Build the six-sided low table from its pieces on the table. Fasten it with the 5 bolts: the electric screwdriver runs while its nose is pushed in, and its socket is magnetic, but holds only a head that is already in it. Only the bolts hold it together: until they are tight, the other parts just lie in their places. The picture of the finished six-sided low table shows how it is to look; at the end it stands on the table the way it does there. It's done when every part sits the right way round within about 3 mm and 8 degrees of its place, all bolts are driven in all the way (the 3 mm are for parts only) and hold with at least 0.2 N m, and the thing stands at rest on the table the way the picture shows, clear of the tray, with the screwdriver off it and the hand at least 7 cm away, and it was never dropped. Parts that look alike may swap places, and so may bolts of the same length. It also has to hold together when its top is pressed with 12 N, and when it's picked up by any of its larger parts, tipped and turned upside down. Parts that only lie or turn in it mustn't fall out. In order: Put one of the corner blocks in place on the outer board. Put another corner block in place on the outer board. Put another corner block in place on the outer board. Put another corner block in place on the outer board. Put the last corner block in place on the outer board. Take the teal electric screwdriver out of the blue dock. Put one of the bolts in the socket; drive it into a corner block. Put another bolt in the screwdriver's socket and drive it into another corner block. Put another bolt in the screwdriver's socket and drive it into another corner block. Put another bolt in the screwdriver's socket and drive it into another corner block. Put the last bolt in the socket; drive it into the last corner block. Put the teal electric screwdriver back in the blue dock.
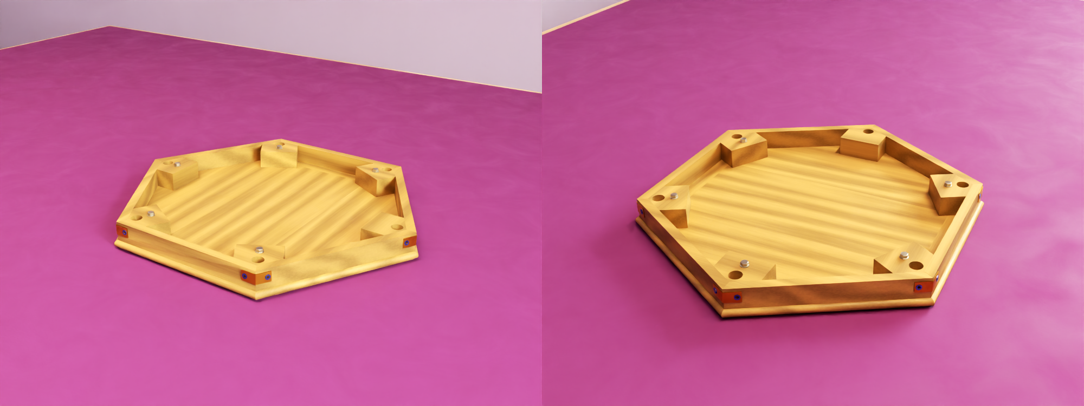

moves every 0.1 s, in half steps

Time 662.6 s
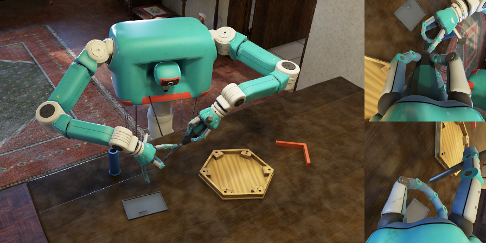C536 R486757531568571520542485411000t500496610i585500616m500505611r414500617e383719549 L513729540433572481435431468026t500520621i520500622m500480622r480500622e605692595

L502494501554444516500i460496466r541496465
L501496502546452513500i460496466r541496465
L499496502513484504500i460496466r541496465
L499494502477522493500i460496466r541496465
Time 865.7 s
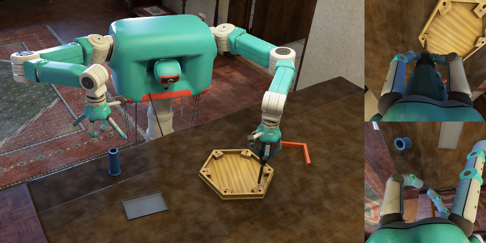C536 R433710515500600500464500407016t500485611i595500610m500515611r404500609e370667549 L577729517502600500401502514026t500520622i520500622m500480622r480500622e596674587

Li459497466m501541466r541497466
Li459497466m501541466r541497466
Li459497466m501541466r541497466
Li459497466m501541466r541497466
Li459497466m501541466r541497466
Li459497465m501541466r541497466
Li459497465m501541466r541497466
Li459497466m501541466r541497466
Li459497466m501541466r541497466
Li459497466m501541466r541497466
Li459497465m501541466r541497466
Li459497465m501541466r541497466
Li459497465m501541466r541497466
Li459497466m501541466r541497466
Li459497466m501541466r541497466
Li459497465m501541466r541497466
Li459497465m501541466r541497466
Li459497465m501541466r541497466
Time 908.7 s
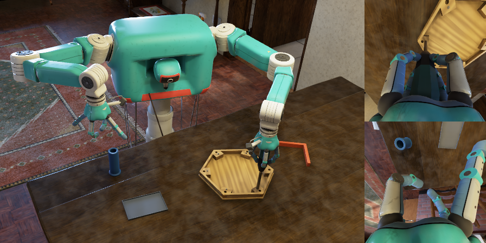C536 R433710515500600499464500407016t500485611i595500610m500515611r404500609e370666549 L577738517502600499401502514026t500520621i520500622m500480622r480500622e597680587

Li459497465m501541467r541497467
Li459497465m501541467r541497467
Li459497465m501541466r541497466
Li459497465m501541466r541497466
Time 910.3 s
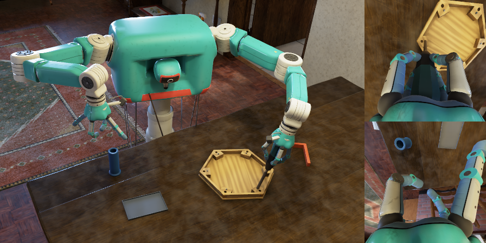C536 R433710515500600500464500407016t500485611i595500610m500515611r404500609e370666549 L588739521473596491405474515026t500520621i520500622m500480622r480500622e607684597

L540512514492500529500i459497465m501541466r541497466
L524504509496500515500i459497465m501541466r541497466
L508492502i459497465m501542465r541497466
L502482501i459497465m501542465r541497466
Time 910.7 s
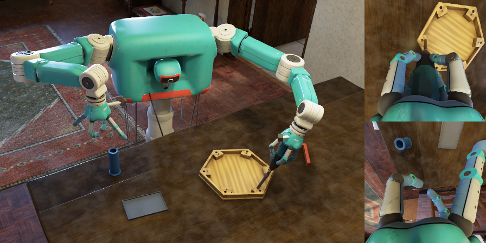C536 R433710515500600500464500407016t500485611i595500610m500515611r404500609e370666549 L592740522463592489408465516026t500520621i520500622m500480622r480500622e610687601

L505468504i459497464m501542465r541497466
L510448507i459497464m501542465r541497466
L493440508499502496500i459497464m501542465r541497466
L454446509501506490500i459497464m501542465r541497466
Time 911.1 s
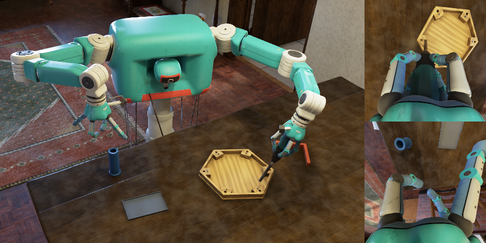C536 R433710515500600500464500407016t500485611i595500610m500515611r404500609e370666549 L591730523465593489407467517026t500520621i520500622m500480622r480500622e611683602

L423456513502508486500i459497464m501542465r541497466
L411460513502508486500i459497464m501542465r541497466
L411460513502508486500i459497464m501542465r541497466
L409462513504510485500i459497464m501542465r541497466
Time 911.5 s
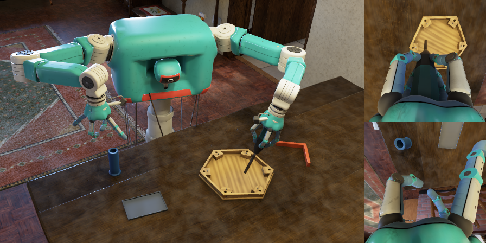C536 R433710515500600500464500407016t500485611i595500610m500515611r404500609e370666549 L572722526475597493405477522026t500520621i520500622m500480622r480500622e609677599

L409462511504510485500i459497464m501542465r541497466
L409460511502508486500i459497464m501542465r541497466
L411458513502508486500i459497464m501542465r541497466
L409456513502508486500i459497464m501542465r541497466
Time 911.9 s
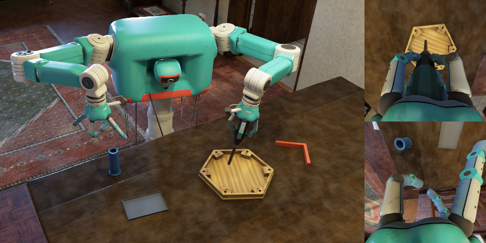C536 R433710515500600500464500407016t500485611i595500610m500515611r404500609e370666549 L555716528485599496405486528026t500520621i520500622m500480622r480500622e601671591

L407456512502508486500i459497464m501542465r541497466
L408460515502508486500i459497464m501542465r541497466
L410466515502508486500i459497464m501542465r541497466
L407474512501508488500i459497464m501542465r541497466
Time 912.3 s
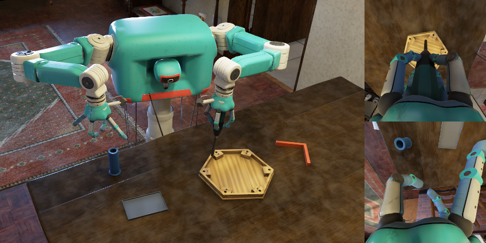C536 R433710515500600500464500407016t500485611i595500610m500515611r404500609e370666549 L532707531497600499406498534026t500520621i519500622m500480622r480500622e588665582

L404480509500506492500i459497464m501542465r541497466
L405490510i459497464m501542465r541497466
L409498513i459497464m501542465r541497466
L418498511500500500500i459497464m501542465r541497466
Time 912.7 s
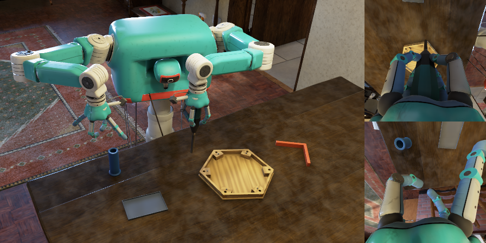C536 R433710515500600500464500407016t500485611i595500610m500515611r404500609e370666549 L512707533500600499407500536026t500520621i519500622m500480622r480500622e572662576

L429496508i459497464m501542465r541497466
L441498508i459497464m501542465r541497466
L460496507i459497464m501542465r541497466
L482496505i459497464m501542465r541497466
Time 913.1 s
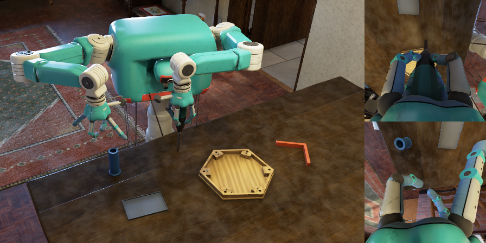C536 R433710515500600500464500407016t500485611i595500610m500515611r404500609e370666549 L501707534500600499407500536026t500520621i519500622m500480622r480500622e562662573

Li459497464m501542465r541497466
Li459497464m501542465r541497466
Li459497464m501542465r541497466
Li459497464m501542465r541497466
Li459497464m501542465r541497466
L499494502i459497464m501542465r541497466
Li459497464m501542465r541497466
Li459497464m501542465r541497466
L499494502i459497464m501542465r541497466
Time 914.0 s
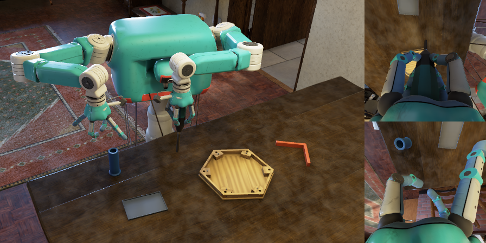C536 R433710515500600500464500407016t500485611i595500610m500515611r404500609e370666549 L501707534500600499407500536026t500520621i519500622m500480622r480500622e561662573

Li459497464m501542465r541497466
Li459497464m501542465r541497466
Li459497464m501542465r541497466
Li459497464m501542465r541497466
Li459497464m501542465r541497466
Li459497464m501542465r541497466
Li459497464m501542465r541497466
Li459497464m501542465r541497466
Li459497464m501542465r541497466
Li459497464m501542465r541497466
Li459497464m501542465r541497466
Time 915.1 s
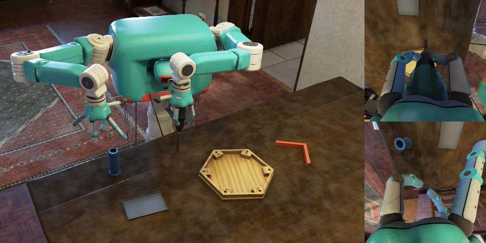C536 R433710515500600500464500407016t500485611i595500610m500515611r404500609e370666549 L501707534500600499407500536026t500520621i519500622m500480622r480500622e561662573

Li459497464m501542465r541497466
Li459497464m501542465r541497466
Li459497464m501542465r541497466
Li459497464m501542465r541497465
Li459497464m501542465r541497465
Li459497464m501542465r541497466
Li459497464m501542465r541497466
Li459497464m501542465r541497466
Li459497464m501542465r541497465
Li459497464m501542465r541497465
Li459497464m501542465r541497465
Li459497464m501542465r541497466
Li459497464m501542465r541497466
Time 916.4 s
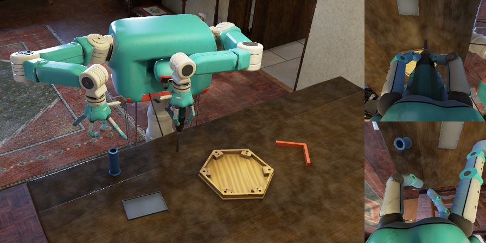C536 R433710515500600500464500407016t500485611i595500610m500515611r404500609e370666549 L501707534500600499407500536026t500520621i519500622m500480622r480500622e561662573

Li459497464m501542465r541497465
Li459497464m501542465r541497465
Li459497464m501542465r541497465
Li459497465m501542465r541497466
Li459497465m501542465r541497466
Li459497465m501542465r541497466
Li459497464m501542465r541497465
Li459497464m501542465r541497465
Li459497465m501542465r541497466
Li459497465m501542465r541497466
Li459497465m501542465r541497466
Li459497464m501542465r541497465
Li459497464m501542465r541497465
Li459497465m501542465r541497466
Li459497465m501542465r541497466
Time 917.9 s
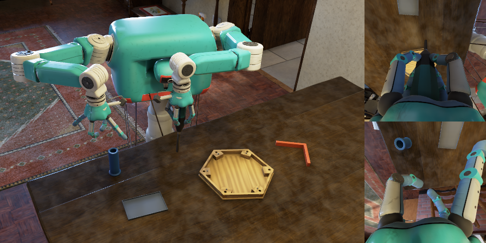C536 R433710515500600500464500407016t500485611i595500610m500515611r404500609e370666549 L501707534500600499407500536026t500520621i520500622m500480622r480500622e561662573

Li459497465m501542465r541497466
Li459497465m501542465r541497466
Li459497465m501542465r541497466
Li459497465m501542465r541497466
Li459497465m501542465r541497466
Li459497465m501542465r541497466
Li459497465m501542465r541497466
Li459497465m501542465r541497466
Li459497465m501542465r541497466
Li459497465m501542465r541497466
Li459497465m501542465r541497466
Li459497465m501542465r541497466
Li459497465m501542465r541497466
Li459497465m501542465r541497466
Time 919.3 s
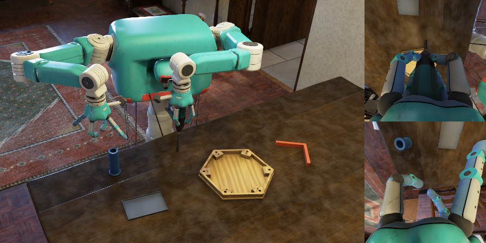C536 R433710515500600500464500407016t500485611i595500610m500515611r404500609e370666549 L501707534500600499407500536026t500520621i520500622m500480622r480500622e561662573

Li459497465m501542465r541497466
Li459497465m501542465r541497466
Li459497465m501542465r541497466
Li459497465m501542465r541497466
Li459497465m501542465r541497466
Li459497465m501542465r541497466
Li459497465m501542465r541497466
Li459497465m501542465r541497466
Li459497465m501542465r541497466
Li459497465m501542465r541497466
Li459497465m501542465r541497466
Li459497465m501542465r541497466
Li459497465m501542465r541497466
Li459497465m501542465r541497466
Li459497465m501542465r541497466
Li459497465m501542465r541497466
Li459497465m501542465r541497466
Li459497465m501542465r541497466
Li459497465m501542465r541497466
Li459497465m501542465r541497466
Li459497465m501542465r541497466
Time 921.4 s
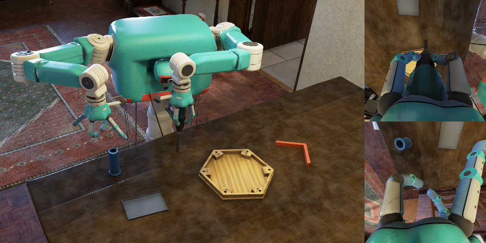C536 R433710515500600500464500407016t500485611i595500610m500515611r404500609e370666549 L501707534500600499407500536026t500520621i520500622m500480622r480500622e561662573

Li459497465m501542465r541497466
Li459497465m501542465r541497466
Lt500472482i459497465m501542465r541497466
Li459497465m501542465r541497466
Li459497465m501542465r541497466
Li459497464m501542465r541497465
Li459497464m501542465r541497465
Li459497464m501542465r541497465
Li459497465m501542465r541497466
Li459497465m501542465r541497466
Li459497464m501542465r541497465
Li459497464m501542465r541497465
Li459497464m501542465r541497465
Li459497464m501542465r541497465
Lt500472481i459497464m501542465r541497465
Li459497464m501542465r541497465
Li459497464m501542465r541497465
Li459497464m501542465r541497465
Li459497464m501542465r541497465
Li459497464m501542465r541497465
Li459497464m501542465r541497465
Li459497464m501542465r541497465
Li459497464m501542465r541497465
Li459497464r541497465
Li459497464r541497465
Li459497464r541497465
Li459497464r541497465
Li459497464r541497465
Li459497465r541497465
Li459497465r541497465
Li459497464r541497465
Li459497464r541497465
Li459497464r541497465
Li459497465r541497465
Li459497465r541497465
Li459497465r541497465
Li459497464r541497465
Li459497464r541497465
Li459497465r541497465
Li459497465r541497465
Li459497465r541497465
Li459497464r541497465
Li459497464r541497465
Li459497465r541497465
Li459497465r541497465
Li459497465r541497465
Li459497465r541497465
Li459497465r541497465
Li459497465r541497465
Li459497465r541497465
Li459497465r541497465
Li459497465r541497465
Li459497465r541497465
Li459497465r541497465
Li459497465r541497465
Li459497465r541497465
Li459497465r541497465
Li459497465r541497465
Li459497465r541497465
Li459497465r541497465
Li459497465r541497465
Li459497465r541497465
Li459497465r541497465
Li459497465r541497465
Li459497465r541497465
Li459497465r541497465
Li459497465r541497465
Li459497465r541497465
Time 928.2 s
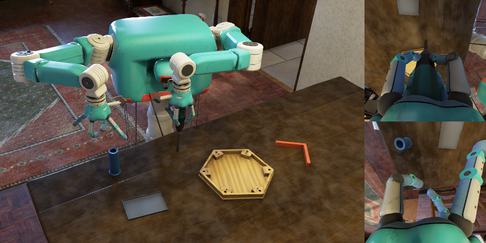C536 R433710515500600500464500407016t500485611i595500610m500515611r404500609e370666549 L501707534500600499407500536026t500520621i520500622m500480622r480500622e561662573

Li459497465r541497465 B500500499
R494496505 L496494501i459497465r541497465 B500500492
R483496509500504500500 L484494499500504500500i459497465r541497465 B499500480
R464498517500508500500 L469494499500508500500i459497465r541497465 B499500466
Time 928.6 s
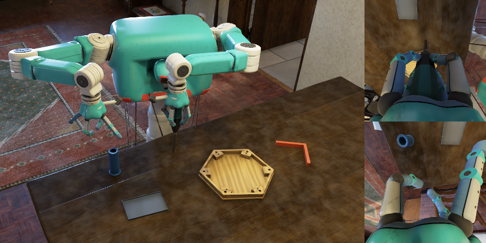C536 R429710517500600500461500408016t500485611i595500610m500515611r404500609e366666553 L498707533500600499408500539026t500520621i520500622m500480622r480500622e558662571

R453496523500510500500 L458494501500510500500i459497465r541497465 B499498456
R454498522500510500500 L459496499498510500500i459497465m501541465r541497465 B499497447
R460498519500510500500 L462496499498508500500i459497465m501541465r541497465 B499495438
R460496520500508500500 L461494502500508500500i459497465r541497465 B499494431
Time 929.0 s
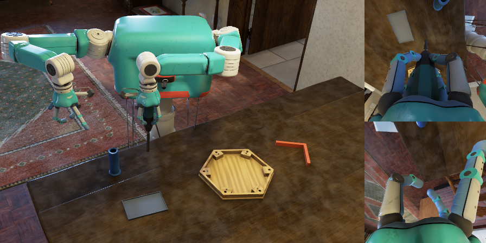C536 R399710535500600500438500422016t500485611i595500610m500515611r404500609e350664581 L470707533500600499421500562026t500520621i520500622m500480622r480500622e540662562

R468496521500506500500 L465494505500508500500i459497465r541497465 B499491429
R475498517500504500500 L474494505i459497465r541497465 B499488427
R480496512500504500500 L480494504500502500500i459497465m501541465r541497465 B499486426
R484496507 L484494503i459497465m501541465r541497465 B500483429
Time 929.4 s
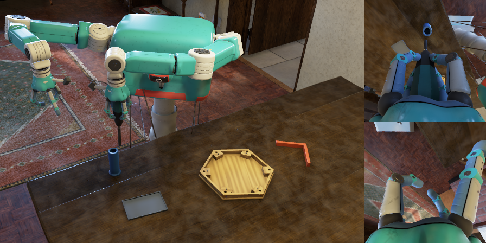C536 R376710560500600500420500440016t500485611i595500610m500515611r404500609e340663619 L443707541500600500439500579026t500520621i519500622m500480622r480500622e517662554

R492496501500500500500 L492496503i459497465r541497465 B500481433
R497498492500496500500 L500496500498498500500i459497465m501541465r541497465 B501478445
R507498478500494500500 L512496491498494500500i459497465m501541465r541497465 B501476452
R510496475500494500500 L514494492500492500500i459497465m501541465r541497465 B501475462
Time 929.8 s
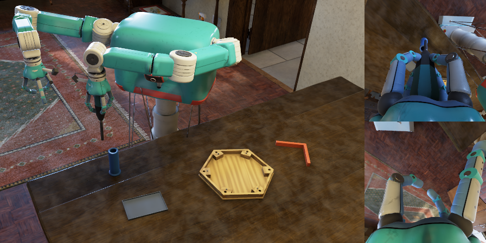C536 R364710577500600499412500453016t500485611i595500610m500515611r404500609e340663645 L428707548499600499452501588026t500520621i519500622m500480622r480500622e501662549

R512496467500490500500 L520494485502490499500i459497465m501541465r541497465 B501473478
R519496462501488502500 L530494483500490500500i459497465m501541465r541497465 B500472484
R517496466500490500500 L527494488500492500500i459497465m501541465r541497465
R516496468500492500500 L526494488500492500500i459497465m501541465r541497465
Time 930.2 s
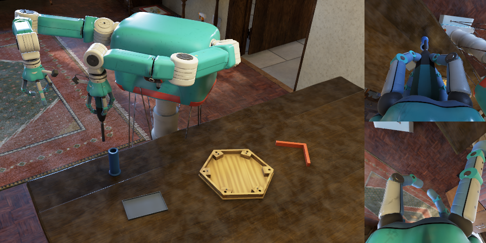C536 R366710573500600500414500448016t500485611i595500610m500515611r404500609e341666642 L430707545500600499449500586026t500520621i519500622m500480622r480500622e502662543

R511496479498494501500 L517494494500494500500i459497465m501541465r541497465
R507498491 L509496497500496500500i459497465m501541465r541497465
R504498499 Li459497465m501541465r541497465
Li459497465m501541465r541497465
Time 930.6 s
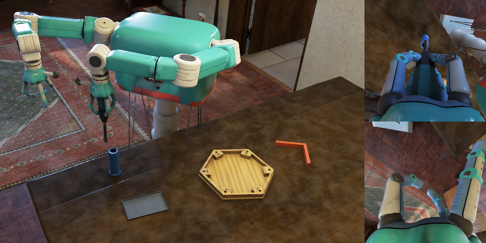C536 R367710570500600499415500447016t500485611i595500610m500515611r404500609e342666638 L432707545500600500447500585026t500520621i519500622m500480622r480500622e504662542

Li459497465m501541465r541497465
L501494502i459497465m501541465r541497465
Li459497465m501541465r541497465
Li459497465m501541465r541497465
L501494502i459497465m501541465r541497465 B500500500
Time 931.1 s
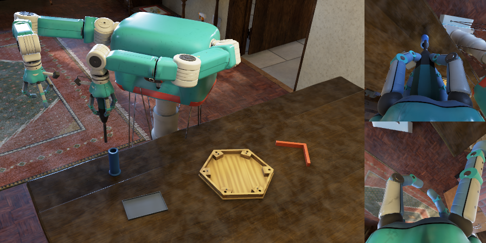C536 R367710570500600499415500447016t500485611i595500610m500515611r404500609e342666638 L432707544500600500447500585026t500520621i519500622m500480622r480500622e504662542

Li459497465m501541465r541497465
L501496502i459497465m501541465r541497465
Li459497465m501541465r541497465
R501498504 L501494504i459497465m501541465r541497465
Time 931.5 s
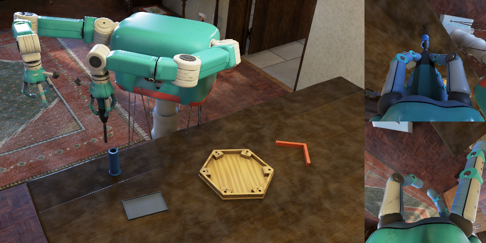C536 R367710570500600499415500447016t500485611i595500610m500515611r404500609e342666637 L432707544500600499447500585026t500520621i519500622m500480622r480500622e504662542

R501498502 Li459497465m501541465r541497465
Li459497465m501541465r541497465
Li459497465m501541465r541497465
Li459497465m501541465r541497465
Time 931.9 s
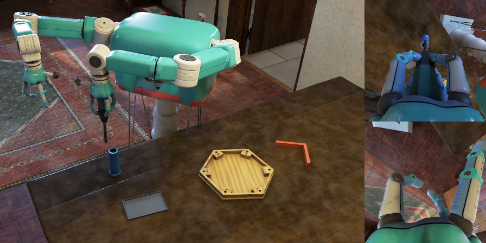C536 R367710570500600499415500447016t500485611i595500610m500515611r404500609e342666638 L432707544500600500447500585026t500520621i519500622m500480622r480500622e504662542

Li459497465m501541465r541497465
Li459497465m501541465r541497465
Li459497465m501541465r541497465
Li459497465m501541465r541497465
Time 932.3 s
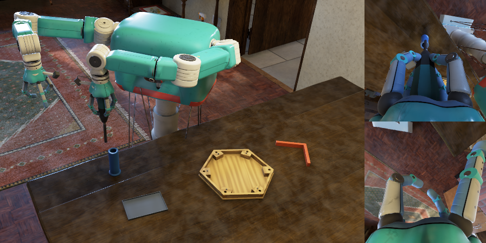C536 R367710570500600499415500447016t500485611i595500610m500515611r404500609e342666638 L432707545500600500447500585026t500520621i519500622m500480622r480500622e504662542

Li459497465m501541465r541497465
Li459497465m501541465r541497465
Li459497465m501541465r541497465
Li459497465m501541465r541497465
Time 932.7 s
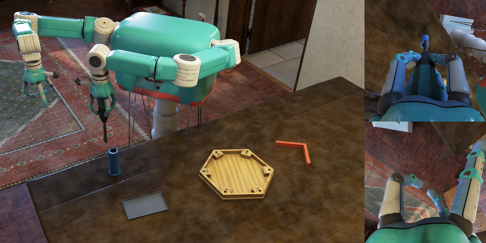C536 R367710570500600499415500447016t500485611i595500610m500515611r404500609e342666638 L432707545500600499447500585026t500520621i519500622m500480622r480500622e504662542

Li459497465m501541465r541497465
R503496501 Li459497465m501541465r541497465
Li459497465m501541465r541497465
R501496502 Li459497465m501541465r541497465
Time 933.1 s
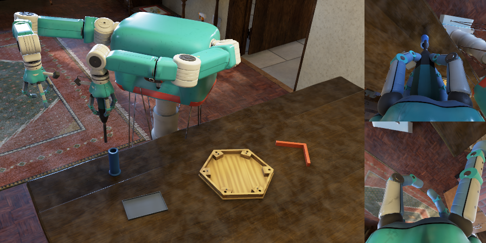C536 R367710570500600499415500447016t500485611i595500610m500515611r404500609e342667638 L432707545500600500447500585026t500520621i519500622m500480622r480500622e504662542

Li459497465m501541465r541497465
Li459497465m501541465r541497465
R501496502 Li459497465m501541465r541497465
Li459497465m501541465r541497465
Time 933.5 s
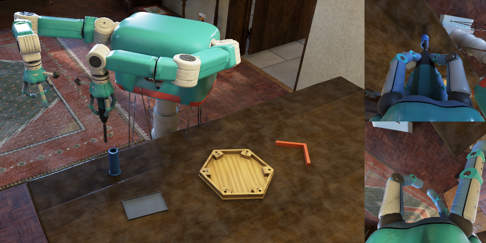C536 R367710570500600499415500447016t500485611i595500610m500515611r404500609e342667638 L432707545500600500447500585026t500520621i519500622m500480622r480500622e504662542

Li459497465m501541465r541497465
Li459497465m501541465r541497465
Li459497465m501541465r541497465
Li459497465m501541465r541497465
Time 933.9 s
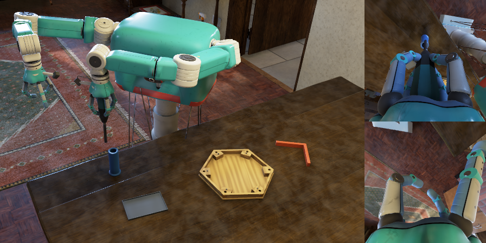C536 R367710570500600499415500447016t500485611i595500610m500515611r404500609e342667638 L432707545500600500447500585026t500520621i519500622m500480622r480500622e504662542

Li459497465m501541465r541497465
Li459497465m501541465r541497465
Li459497465m501541465r541497465
Li459497465m501541465r541497465
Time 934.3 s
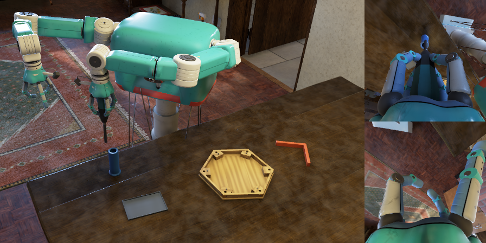C536 R367710570500600499415500447016t500485611i595500610m500515611r404500609e342667638 L432707545500600500447500585026t500520621i519500622m500480622r480500622e504662542

Li459497465m501541465r541497465
Li459497465m501541465r541497465
Li459497465m501541465r541497465
Li459497465m501541465r541497465
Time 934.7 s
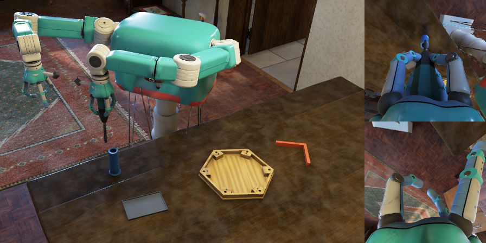C536 R367710570500600499415500447016t500485611i595500610m500515611r404500609e342667638 L432707545500600500447500585026t500520621i519500622m500480622r480500622e504662542

Li459497465m501541465r541497465
Li459497465m501541465r541497465
Li459497465m501541465r541497465
Li459497465m501541465r541497465
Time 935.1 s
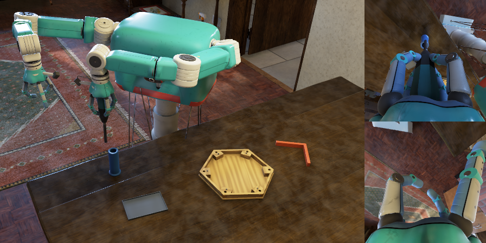C536 R367710570500600499415500447016t500485611i595500610m500515611r404500609e342667638 L432707545500600500447500585026t500520621i519500622m500480622r480500622e504662542

Li459497465m501541465r541497465
Li459497465m501541465r541497465
Li459497465m501541465r541497465
Li459497465m501541465r541497465
